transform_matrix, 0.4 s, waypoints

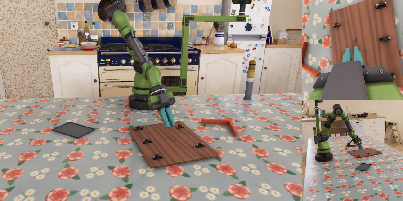R 394 72 55, 52 28 -81, 28 -95 -15, 13. Camera 1259 -83 433, -95 9 -31, 9 100 1
matrix: 0.811 0.277 0.516 0.394 0.146 -0.949 0.279 0.072 0.567 -0.151 -0.810 0.055; gripper: 0.013

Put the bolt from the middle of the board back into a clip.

matrix: 0.486 0.816 0.313 0.416 0.726 -0.577 0.375 0.079 0.486 0.045 -0.873 0.056
